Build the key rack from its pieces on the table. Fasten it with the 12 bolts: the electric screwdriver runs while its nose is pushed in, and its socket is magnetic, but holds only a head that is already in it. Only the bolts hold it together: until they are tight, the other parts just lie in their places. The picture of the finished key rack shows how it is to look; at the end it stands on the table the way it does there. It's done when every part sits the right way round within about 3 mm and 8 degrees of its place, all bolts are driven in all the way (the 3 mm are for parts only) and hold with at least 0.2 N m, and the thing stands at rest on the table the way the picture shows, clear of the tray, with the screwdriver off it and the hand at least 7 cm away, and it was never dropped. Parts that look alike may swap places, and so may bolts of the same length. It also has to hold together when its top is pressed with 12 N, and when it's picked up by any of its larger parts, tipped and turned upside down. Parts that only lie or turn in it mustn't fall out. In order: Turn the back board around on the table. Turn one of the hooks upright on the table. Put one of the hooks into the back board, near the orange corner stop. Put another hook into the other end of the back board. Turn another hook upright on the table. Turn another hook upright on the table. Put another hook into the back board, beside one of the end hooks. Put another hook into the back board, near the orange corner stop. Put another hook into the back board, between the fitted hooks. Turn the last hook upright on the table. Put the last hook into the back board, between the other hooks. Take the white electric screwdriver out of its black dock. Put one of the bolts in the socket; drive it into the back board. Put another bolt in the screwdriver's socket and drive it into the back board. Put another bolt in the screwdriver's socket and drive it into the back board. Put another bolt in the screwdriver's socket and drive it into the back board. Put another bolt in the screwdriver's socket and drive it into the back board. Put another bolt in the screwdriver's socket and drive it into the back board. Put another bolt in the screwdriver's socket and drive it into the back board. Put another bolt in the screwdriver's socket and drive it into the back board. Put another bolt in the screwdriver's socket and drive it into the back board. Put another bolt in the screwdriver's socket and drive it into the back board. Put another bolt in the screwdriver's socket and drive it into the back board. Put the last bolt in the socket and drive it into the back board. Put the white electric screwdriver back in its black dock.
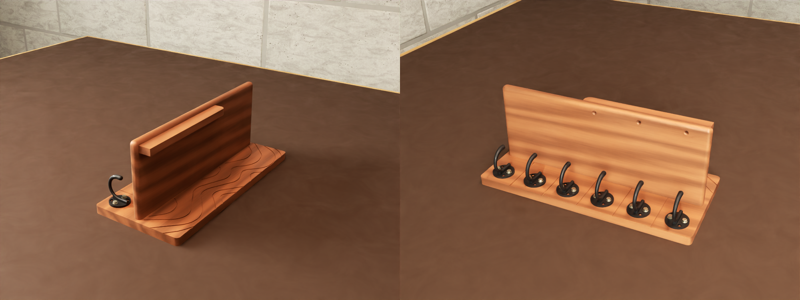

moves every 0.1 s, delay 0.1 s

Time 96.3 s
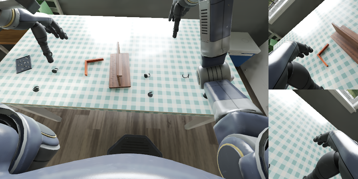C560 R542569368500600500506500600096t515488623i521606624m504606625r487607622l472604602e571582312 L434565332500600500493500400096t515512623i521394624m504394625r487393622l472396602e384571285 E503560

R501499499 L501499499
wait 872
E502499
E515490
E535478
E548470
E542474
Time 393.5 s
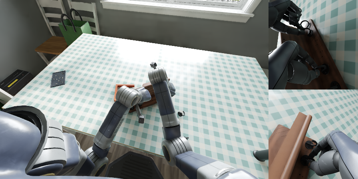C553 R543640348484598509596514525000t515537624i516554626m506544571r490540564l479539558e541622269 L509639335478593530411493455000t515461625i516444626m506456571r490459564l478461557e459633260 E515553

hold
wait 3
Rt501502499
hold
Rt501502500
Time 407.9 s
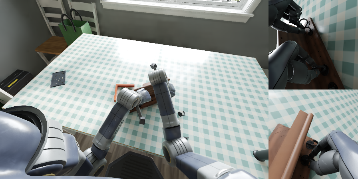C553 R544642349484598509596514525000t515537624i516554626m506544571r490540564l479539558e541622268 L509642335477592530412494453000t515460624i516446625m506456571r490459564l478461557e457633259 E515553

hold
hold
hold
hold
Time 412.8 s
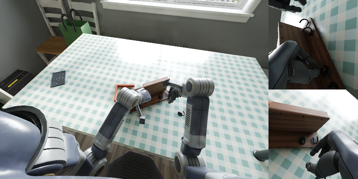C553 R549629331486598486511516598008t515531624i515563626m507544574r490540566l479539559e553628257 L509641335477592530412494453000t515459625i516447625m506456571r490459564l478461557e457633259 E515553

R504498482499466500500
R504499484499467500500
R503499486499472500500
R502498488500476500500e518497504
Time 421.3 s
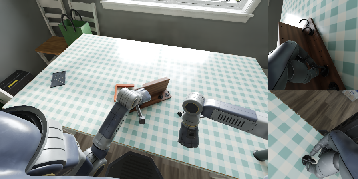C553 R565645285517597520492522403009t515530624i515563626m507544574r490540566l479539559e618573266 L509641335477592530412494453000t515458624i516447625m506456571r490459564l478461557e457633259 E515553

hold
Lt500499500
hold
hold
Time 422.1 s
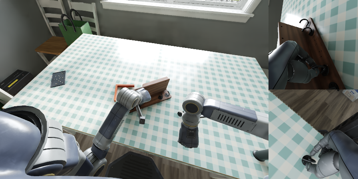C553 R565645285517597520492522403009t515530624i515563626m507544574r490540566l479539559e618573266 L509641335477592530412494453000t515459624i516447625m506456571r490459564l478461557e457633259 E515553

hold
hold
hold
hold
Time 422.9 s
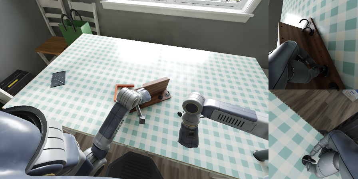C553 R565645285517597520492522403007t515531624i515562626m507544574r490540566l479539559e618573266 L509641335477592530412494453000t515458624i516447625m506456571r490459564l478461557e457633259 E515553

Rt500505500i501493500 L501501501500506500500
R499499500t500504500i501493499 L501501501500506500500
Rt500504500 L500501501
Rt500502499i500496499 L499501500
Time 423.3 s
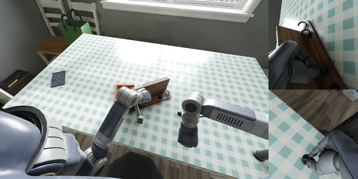C553 R565645286517597520492521403000t515537625i516554626m507544574r490540566l479539559e618573266 L510642336479592532408493460000t515458624i516447625m506456571r490459564l478461557e458633259 E515553

Rm500500498r500500499l500500499 L499501499
Rr500500498
Rm500500498l500500498 L499501499
hold
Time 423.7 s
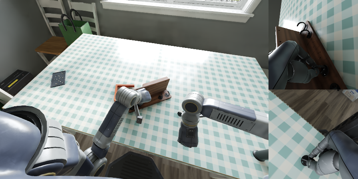C553 R565645286517597520492522403000t515536624i516553626m507544573r490540565l479539559e618573266 L509643336480592532408493461000t515458624i516447625m506456571r490459564l478461557e457633259 E515553

R499498499r500501499 L498501499
R500496499m500500499e501495501 L497501498
R500494499 L496501498
R499493499 L496501498t501498499
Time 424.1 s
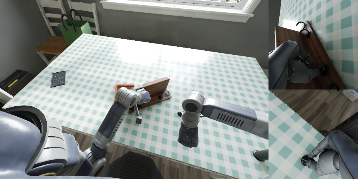C553 R565644286517597520492522403000t515536624i516553626m507544572r490541564l479539557e618572266 L509643335480592532408493461000t515458624i516447625m506456571r490459564l478461557e457633259 E515553

hold
hold
hold
L500500500500501500500
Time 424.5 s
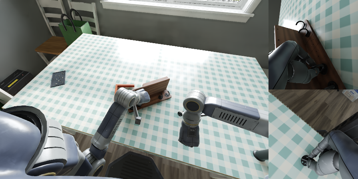C553 R565642286517597520492522403000t515536624i516553626m507544571r490541564l479539557e618571267 L508643335480592532408493461000t516457624i516447625m506456571r490459564l478461557e456633258 E515553

hold
L499500499
hold
hold
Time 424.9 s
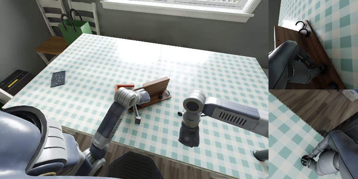C553 R565643286517597520492522403000t515536624i516553626m507544571r490541564l479539557e618571267 L508643335480592532408493462000t516457624i516447625m506456571r490459564l478461557e456633258 E515553

Rt501503499
hold
hold
hold
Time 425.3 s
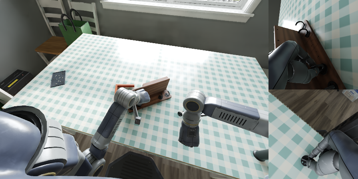C553 R565643286517597520492522403000t515536624i516553626m507544571r490541564l479539557e618571267 L508644335480592532408493462000t516457624i516448625m506456571r490459564l478461557e456633258 E515553

hold
hold
hold
hold
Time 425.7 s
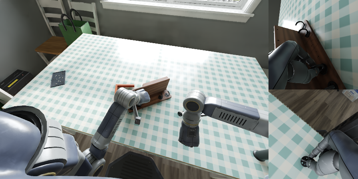C553 R565643286517597520492522403000t515537624i516553626m507544571r490541564l479539557e618571267 L508644335480592532408493462000t516457624i516448625m506456571r490459564l478461557e456633258 E515553

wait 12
Rt500503499
hold
hold
hold
hold
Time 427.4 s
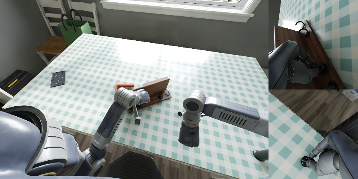C553 R565643286517597520492522403000t515537624i516553626m507544571r490541564l479539557e618571267 L508644335480592532408493462000t516457624i516448625m506456571r490459564l478461557e456633258 E515553

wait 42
L499498499
L499496500
L500496500
hold
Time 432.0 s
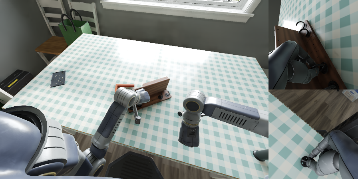C553 R565643286517597520492522403000t515537624i516553626m507544571r490541564l479539557e618571267 L508643335480592532408493462000t516457624i516448625m506456571r490459564l478461557e456633258 E515553

hold
L499499499
hold
hold
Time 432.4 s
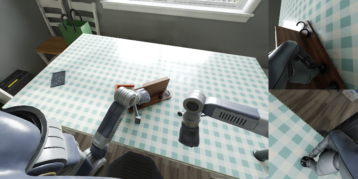C553 R565643286517597520492522403000t515537624i516553626m507544571r490541564l479539557e618571267 L508642335480592532408493462000t516457624i516447625m506456571r490459564l478461557e456633259 E515553

hold
hold
hold
hold
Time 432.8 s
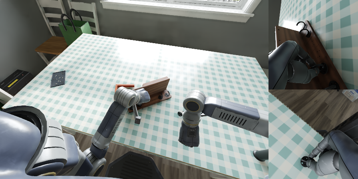C553 R565643286517597520492522403000t515537624i516553626m507544571r490541564l479539557e618571267 L508642335480592532408493462000t516457624i516448625m506456571r490459564l478461557e456633259 E515553

hold
hold
hold
hold
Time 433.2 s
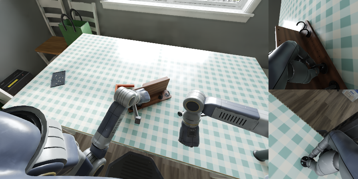C553 R565643286517597520492522403000t515537624i516553626m507544571r490541564l479539557e618571267 L508642335480592532408493462000t516457624i516448625m506456571r490459564l478461557e456633259 E515553

hold
hold
hold
hold
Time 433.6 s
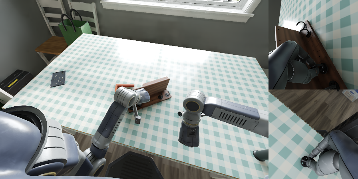C553 R565643286517597520492522403000t515537624i516553626m507544571r490541564l479539557e618571267 L508642335480592532408493462000t516457624i516448625m506456571r490459564l478461557e456633259 E515553

hold
hold
hold
hold
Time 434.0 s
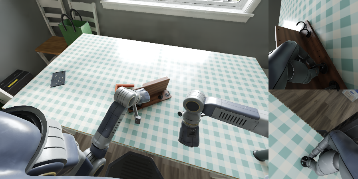C553 R565643286517597520492522403000t515537624i516553626m507544571r490541564l479539557e618571267 L508642335480592532408493462000t516457624i516448625m506456571r490459564l478461557e456633259 E515553

hold
hold
hold
hold
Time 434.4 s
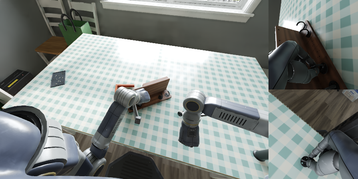C553 R565643286517597520492522403000t515537624i516553626m507544571r490541564l479539557e618571267 L508642335480592532408493462000t516457624i516448625m506456571r490459564l478461557e456633259 E515553

hold
hold
hold
hold
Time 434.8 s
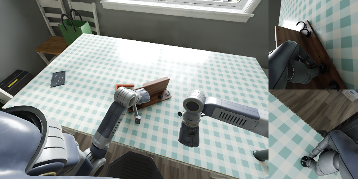C553 R565643286517597520492522403000t515537624i516553626m507544571r490541564l479539557e618571267 L508642335480592532408493462000t516457624i516448625m506456571r490459564l478461557e456633259 E515553

hold
hold
hold
hold
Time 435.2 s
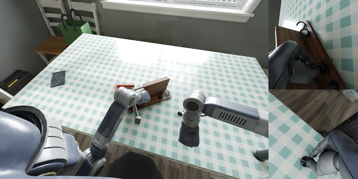C553 R565643286517597520492522403000t515537624i516553626m507544571r490541564l479539557e618571267 L508642335480592532408493462000t516457624i516448625m506456571r490459564l478461557e456633259 E515553

hold
hold
hold
hold
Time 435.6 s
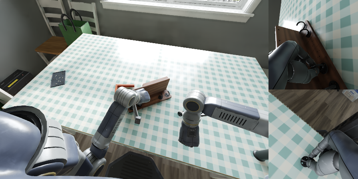C553 R565643286517597520492522403000t515537624i516553626m507544571r490541564l479539557e618571267 L508642335480592532408493462000t516457624i516448625m506456571r490459564l478461557e456633259 E515553

hold
Rt499502500
hold
hold
Rt501503499
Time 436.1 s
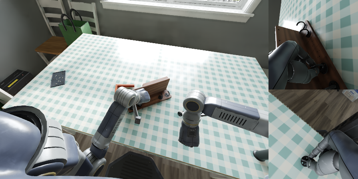C553 R565643286517597520492522403000t514536625i516553626m507544571r490541564l479539557e618571267 L508642335480592532408493462000t516457624i516448625m506456571r490459564l478461557e456633259 E515553

hold
hold
hold
hold
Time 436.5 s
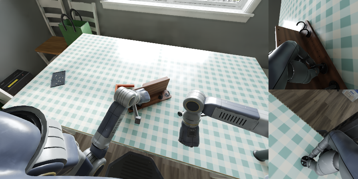C553 R565643286517597520492522403000t515537624i516553626m507544571r490541564l479539557e618571267 L508642335480592532408493462000t516457624i516448625m506456571r490459564l478461557e456633259 E515553

hold
hold
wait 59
L499500500
L499500501
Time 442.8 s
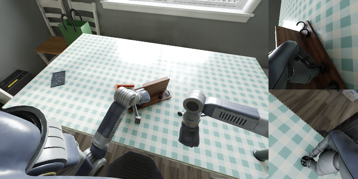C553 R565643286517597520492522403000t515537624i516553626m507544571r490541564l479539557e618571267 L508642335480592532408493462000t516457624i516448625m506456571r490459564l478461557e456633259 E515553

L499501501
L499502500
hold
L499501499
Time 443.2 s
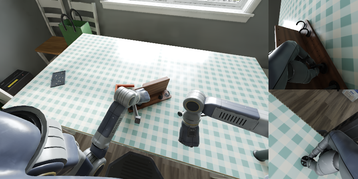C553 R565643286517597520492522403000t515537624i516553626m507544571r490541564l479539557e618571267 L508643336480592532408493462000t516457624i516448625m506456571r490459564l478461557e456633258 E515553

hold
hold
L500501499
L500502499
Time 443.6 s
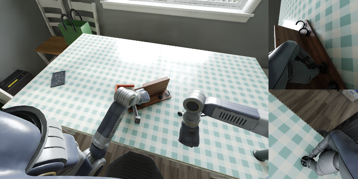C553 R565643286517597520492522403000t515537624i516553626m507544571r490541564l479539557e618571267 L508643336480592532408493462000t516457624i516448625m506456571r490459564l478461557e456633258 E515553

L500502499
hold
hold
hold
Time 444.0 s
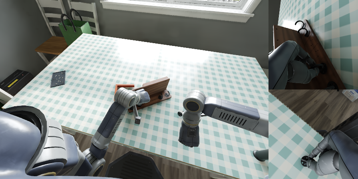C553 R565643286517597520492522403000t515537624i516553626m507544571r490541564l479539557e618571267 L508644336480592532408493462000t516457624i516447625m506456571r490459564l478461557e456633258 E515553

hold
Lt499499500r500500499
hold
Lt500499500
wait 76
R499497500
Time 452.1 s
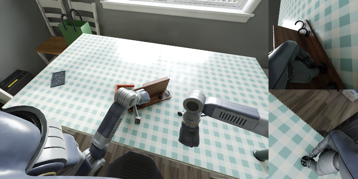C553 R565643286517597520492522403000t515537624i516553626m507544571r490541564l479539557e618571267 L508644336480592532408493462000t515457624i516447625m506456571r490460563l478461557e456633258 E515553

R498489500500502500500 L498500499
R499501499500500500500 L499499499
hold
hold
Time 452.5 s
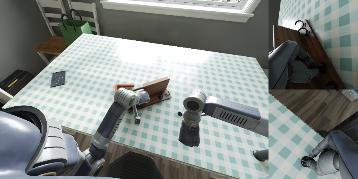C553 R565641286517597520491521403000t515537624i516553626m507544571r490541564l479539557e618571267 L508644336480592532408493462000t515457624i516447625m506456571r490460563l478461557e456633258 E515553

hold
hold
hold
hold
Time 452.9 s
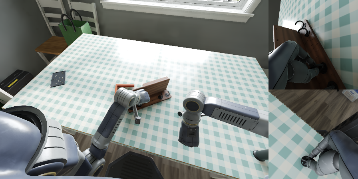C553 R565643286517597520492521403000t515537624i516553626m507544571r490541564l479539557e618571267 L508644336480592532408493462000t515457624i516447625m506456571r490460563l478461557e456633258 E515553

hold
hold
hold
hold
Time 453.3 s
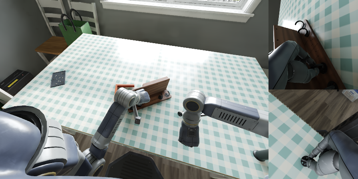C553 R565643286517597520492521403000t515537624i516553626m507544571r490541564l479539557e618571267 L508644336480592532408493462000t515457624i516447625m506456571r490460563l478461557e456633258 E515553

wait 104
Lt500500499
Lt500503500i500498500m500500501r500500501l500500501
Lt500508500i499493500m500500502r500500502l500500502
Lt500510501i499492500m500500502
